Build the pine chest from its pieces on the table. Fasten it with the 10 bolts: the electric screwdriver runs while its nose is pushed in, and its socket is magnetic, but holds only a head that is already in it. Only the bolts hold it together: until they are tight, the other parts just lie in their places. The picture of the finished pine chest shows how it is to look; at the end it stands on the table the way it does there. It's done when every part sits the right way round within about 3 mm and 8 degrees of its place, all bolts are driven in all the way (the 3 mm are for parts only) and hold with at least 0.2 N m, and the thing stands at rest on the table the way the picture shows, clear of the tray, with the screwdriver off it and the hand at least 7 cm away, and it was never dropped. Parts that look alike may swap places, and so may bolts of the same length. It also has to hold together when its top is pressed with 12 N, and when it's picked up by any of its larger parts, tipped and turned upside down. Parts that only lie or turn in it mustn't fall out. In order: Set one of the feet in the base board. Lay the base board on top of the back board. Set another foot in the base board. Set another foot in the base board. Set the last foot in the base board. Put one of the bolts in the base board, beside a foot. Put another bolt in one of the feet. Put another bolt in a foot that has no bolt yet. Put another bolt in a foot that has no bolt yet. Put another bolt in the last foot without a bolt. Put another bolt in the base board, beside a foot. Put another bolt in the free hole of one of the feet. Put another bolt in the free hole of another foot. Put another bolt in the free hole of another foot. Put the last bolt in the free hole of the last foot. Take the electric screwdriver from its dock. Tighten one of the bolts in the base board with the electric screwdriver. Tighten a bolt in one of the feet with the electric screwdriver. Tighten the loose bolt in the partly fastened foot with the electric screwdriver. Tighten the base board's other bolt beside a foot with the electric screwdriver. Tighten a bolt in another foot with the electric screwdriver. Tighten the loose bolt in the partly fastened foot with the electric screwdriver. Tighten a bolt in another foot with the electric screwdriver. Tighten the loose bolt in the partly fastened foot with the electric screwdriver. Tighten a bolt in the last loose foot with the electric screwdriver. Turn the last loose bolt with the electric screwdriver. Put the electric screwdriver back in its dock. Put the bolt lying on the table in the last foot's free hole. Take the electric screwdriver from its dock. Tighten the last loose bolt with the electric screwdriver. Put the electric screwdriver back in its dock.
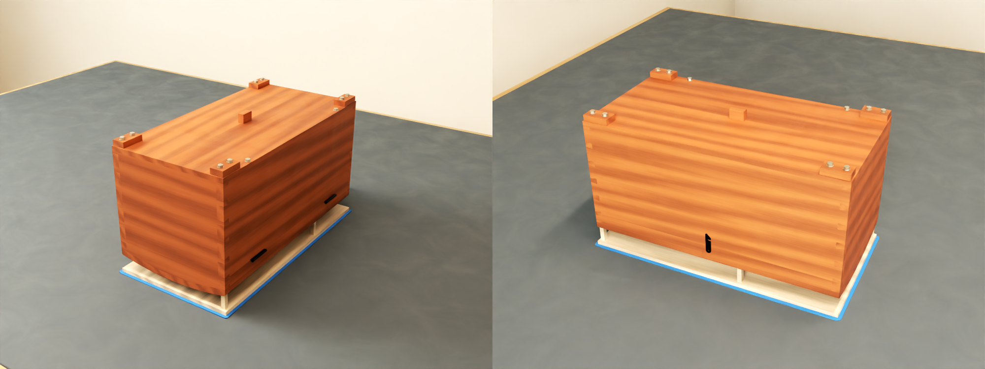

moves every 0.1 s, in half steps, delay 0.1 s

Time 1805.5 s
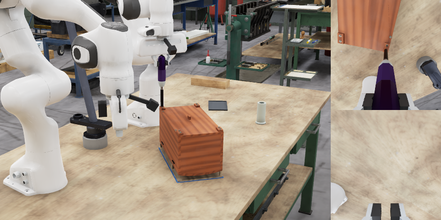C519 R469619549500600499515499401011e382527622 L497605693500600501409500458028e453537803

L500502500
L500506500
L500508500
L500510500
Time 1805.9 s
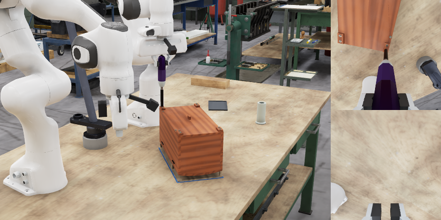C519 R469619549500600499515499401011e382527622 L497605693499600501409500458028e453537803

hold
L500508500
L500508500
hold
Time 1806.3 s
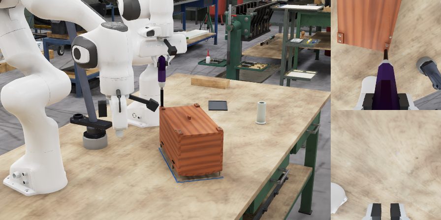C519 R469619549500600499515499401011e382527622 L497606693499600502409500458028e453537803

L499508501497500500500
hold
hold
hold
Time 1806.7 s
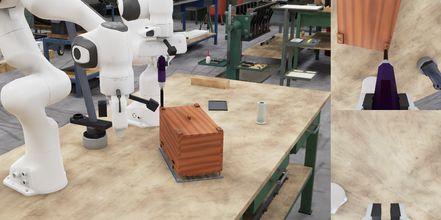C519 R469619549500600499515499401011e382527622 L497606693500600501409500458028e453537803

hold
hold
hold
hold
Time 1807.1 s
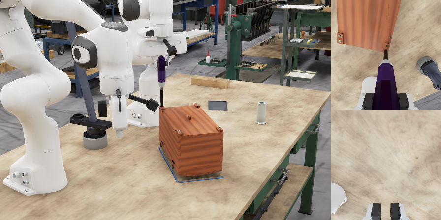C519 R469619549500600499515499401011e382527622 L497606693500600501409500458028e453537803

hold
hold
hold
L500506500
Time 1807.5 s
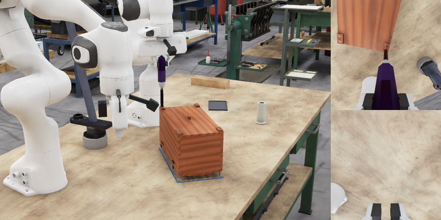C519 R469619549500600499515499401011e382527622 L497606693500600501409500458028e453537803

L500502500
L500498500
L500504500
L501510499
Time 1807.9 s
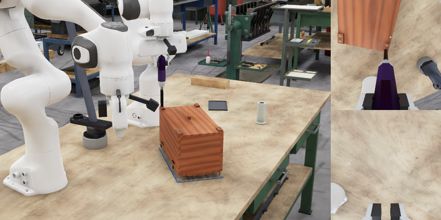C519 R469619549500600499515499401011e382527622 L497605693500600501409500458028e453537804

L501512499
L500508500
L500504500
L500500500
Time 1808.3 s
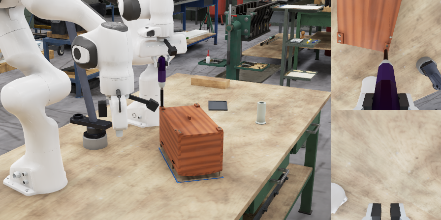C519 R469619549500600499515499401011e382527622 L497606693500600501409500458028e453537803

L500494500
L500486500
L498480504
L495474507
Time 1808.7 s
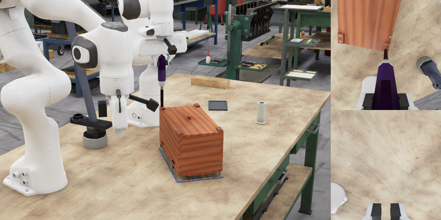C519 R469619549500600499515499401011e382527622 L497604693499600501409500458028e453538804

L497482508
L497488505
L498494504
hold
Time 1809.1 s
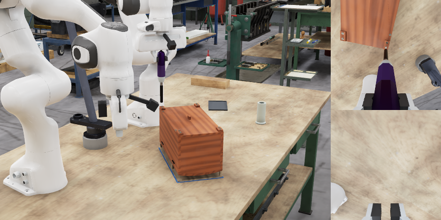C519 R469619549500600499515499401011e382527622 L496601695500600500409500458028e452539806

hold
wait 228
L501496499
L503494495
L512490484
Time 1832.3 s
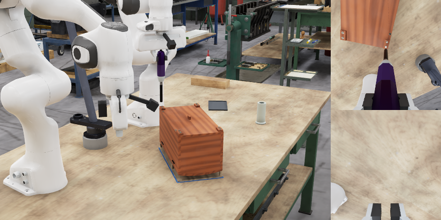C519 R469619549500600499515499401011e382527622 L496600694500600500409500458028e453539806

L521488473
L534484459e517474450
L544482447
L556482434
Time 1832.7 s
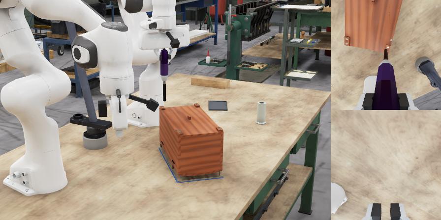C519 R469619549500600499515499401011e382527622 L502598688500600501409500458028e457533796

L564484424
L570488416
L573490414
L575494412
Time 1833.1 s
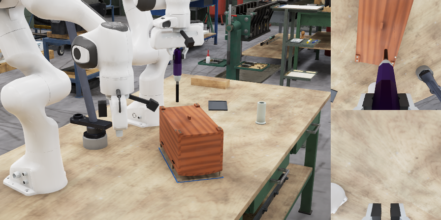C519 R469619549500600499515499401011e382527622 L515595671499600501409500458028e470527778

L575498412
L575502412
L570504413
L564508422
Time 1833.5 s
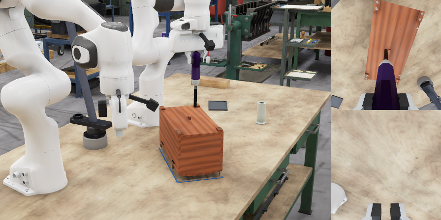C519 R469619549500600499515499401011e382527622 L531595653499600501409500458028e487527760

L556512431
L547516442
L535516452
L523514469
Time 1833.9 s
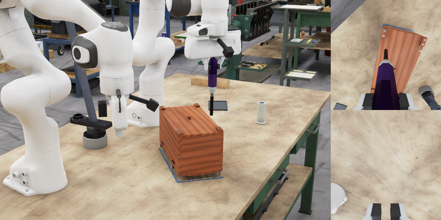C519 R469619549500600499515499401011e382527622 L543598639499600501409500458028e499532748

L514512480
L506510489
L502506496
hold
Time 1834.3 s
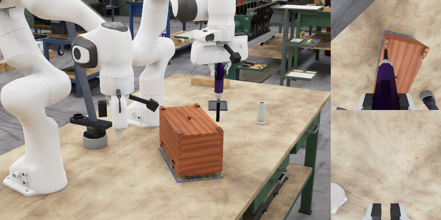C519 R469619549500600499515499401011e382527622 L546601635499600500409500458028e501533746

hold
hold
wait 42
L500502497
L502504496
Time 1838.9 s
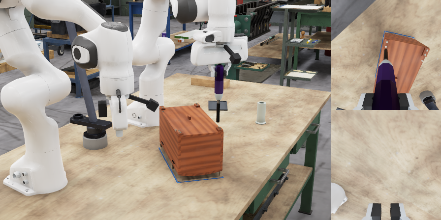C519 R469619549500600499515499401011e382527622 L545601635500600500409500458028e501533746

L503508495
L503508495
L503510495
L502508496
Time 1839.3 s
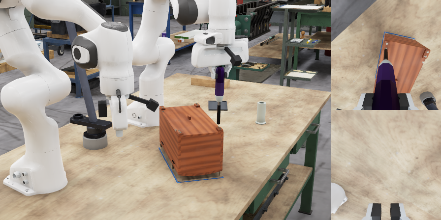C519 R469619549500600499515499401011e382527622 L546603634499600500409500458028e502534744

L500506497
L499504499
L500504500
L500504500
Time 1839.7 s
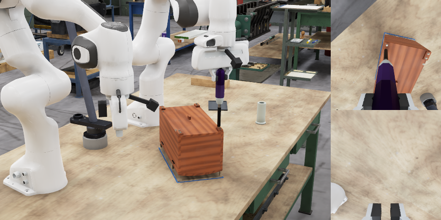C519 R469619549500600499515499401011e382527622 L546604633500600500409500458028e503534744

hold
hold
hold
L500498500
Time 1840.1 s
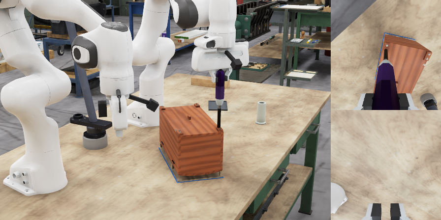C519 R469619549500600499515499401011e382527622 L546605633500600501409500458028e503534744

hold
hold
hold
hold
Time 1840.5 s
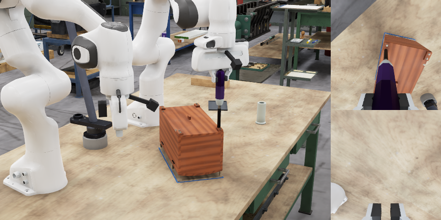C519 R469619549500600499515499401011e382527622 L546605634500600500409500458028e503534744

hold
hold
hold
hold
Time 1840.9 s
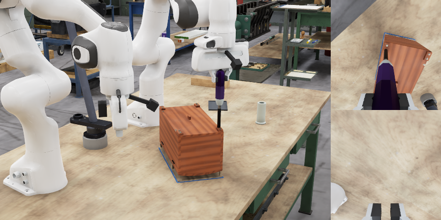C519 R469619549500600499515499401011e382527622 L546605634500600500409500458028e503534744

L500500500
L500502500
L500504500
L500508500
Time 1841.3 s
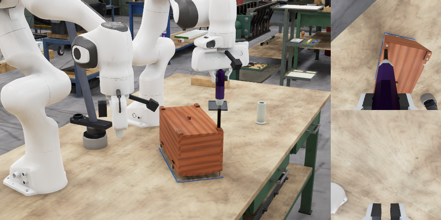C519 R469619549500600499515499401011e382527622 L546605634500600500409500458028e503534744

L500510500
L500510500
L500510500
hold
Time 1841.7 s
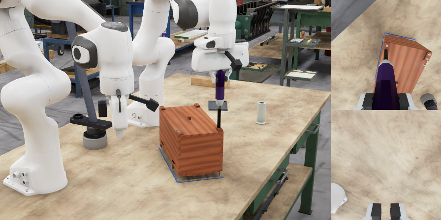C519 R469619549500600499515499401011e382527622 L546606633500600501410500457028e503534744

hold
hold
hold
hold
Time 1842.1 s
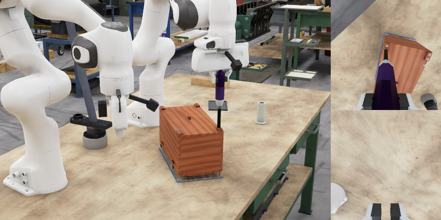C519 R469619549500600499515499401011e382527622 L546606633500600501409500458028e503534744

hold
hold
hold
hold
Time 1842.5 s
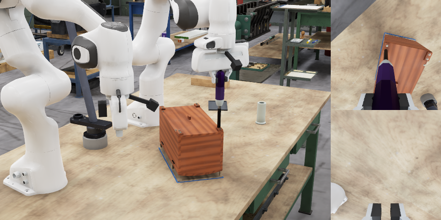C519 R469619549500600499515499401011e382527622 L546606633500600501409500458028e503534744

hold
hold
hold
hold
